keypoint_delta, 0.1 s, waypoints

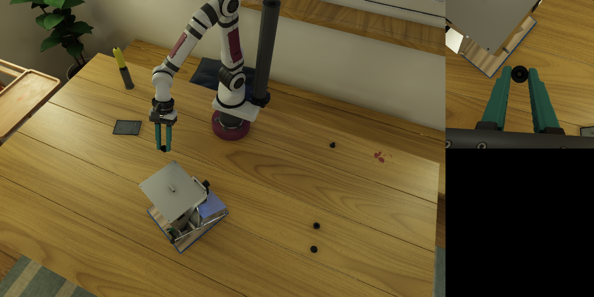R -206 841 572, -10 91 -40, -97 0 24, 23. Camera 1054, 0 83 56, 100 1 0

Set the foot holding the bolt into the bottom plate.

R538487486475495494519495484
